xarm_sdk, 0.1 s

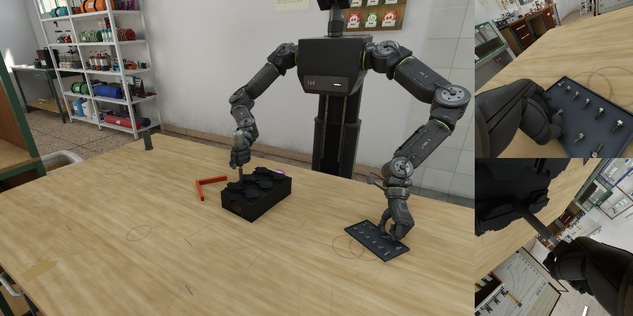R 709 -91 187, 96 -26 -10, 24 96 -16, 0, tips 31 55 85, 16 28 63, 5 26 63, -7 22 60, -18 22 59. L 581 375 8, 24 -25 -94, -71 -70 1, 4, tips 15 -28 90, 15 -51 92, 5 -37 62, -9 -34 56, -18 -33 50. Base. Camera 1338 426 577, -72 -55 -42, -59 81 -5
right.set_servo_cartesian([709.4, -91.2, 187.1, -122.4, 79.4, -137.0])
right.set_gripper_position(0)
right.move_thumb(30.7, 54.9, 85.4)
right.move_index(16.2, 27.9, 62.8)
right.move_middle(4.6, 26.1, 62.7)
right.move_ring(-7.2, 22.4, 60.1)
right.move_little(-17.6, 22.4, 59.1)
left.set_servo_cartesian([581.1, 375.2, 8.0, 179.6, -20.0, -45.1])
left.set_gripper_position(41)
left.move_thumb(14.8, -27.5, 90.2)
left.move_index(14.9, -51.3, 92.0)
left.move_middle(4.8, -36.7, 62.0)
left.move_ring(-8.7, -33.7, 55.6)
left.move_little(-17.6, -33.2, 49.7)
base.move(0.0, 0.0, 0.0)

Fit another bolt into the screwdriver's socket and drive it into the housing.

right.set_servo_cartesian([709.7, -91.5, 186.4, -121.1, 79.6, -135.7])
right.move_thumb(28.6, 59.1, 83.1)
right.move_index(18.3, 36.9, 45.8)
right.move_middle(4.7, 38.1, 46.7)
right.move_ring(-8.2, 36.3, 42.9)
right.move_little(-18.3, 32.6, 38.2)
left.set_servo_cartesian([581.0, 375.0, 2.4, 179.6, -20.1, -45.2])
left.set_gripper_position(35)
left.move_thumb(14.8, -28.0, 90.3)
left.move_index(14.8, -51.1, 91.9)
left.move_middle(4.7, -36.9, 62.3)
left.move_little(-17.3, -33.2, 49.9)
base.move(0.0, 0.1, 0.0)
